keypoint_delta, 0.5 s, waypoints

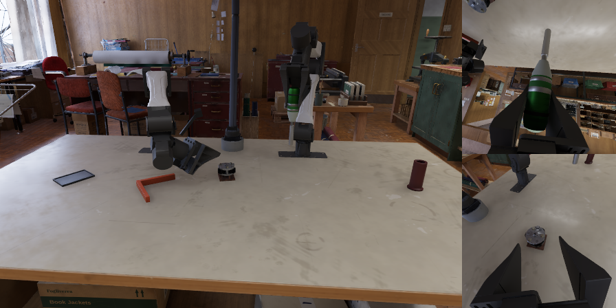R -63 360 1007, 74 55 39, 51 -7 -86, 72. L 194 205 1005, -26 69 -67, 93 0 -37, 36. Camera 476, 0 35 94, 100 0 0

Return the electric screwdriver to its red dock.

R483475496511507481500497486 L568493497550501507563500470
